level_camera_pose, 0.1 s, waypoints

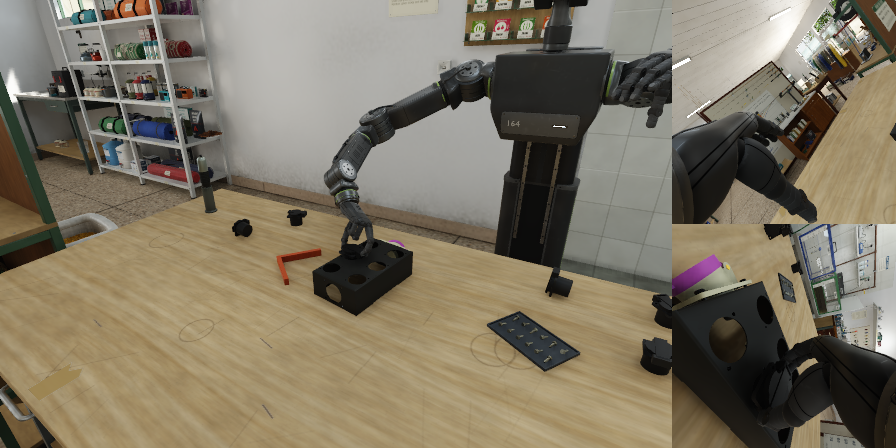R 24 485 896, -29 87 -39, 74 -6 -67, 56, tips 14 5 105, 20 73 106, 6 74 105, -9 36 47, -19 35 43. L 462 117 634, -47 86 -17, 81 50 29, 81, tips 13 10 103, 18 -89 104, 3 -90 105, -11 -90 102, -24 -88 86. Base. Camera 577, -2 42 91, 100 5 0
R506621474471587461574494433056t500500500i500500500m500500500r500500500l500500500 L616529408453586483581550529081t500500500i500500500m500500500r500500500l500500500 B500500500

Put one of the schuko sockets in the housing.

R506624474470587462574495433041t501522498i499490500m500489499
